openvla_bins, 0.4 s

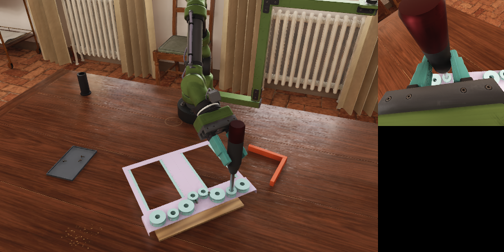R 109 74 786, 44 84 -31, -86 31 -41, 38. Camera 1478, -1 -81 -58

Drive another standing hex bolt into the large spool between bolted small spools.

128 122 124 128 121 123 75
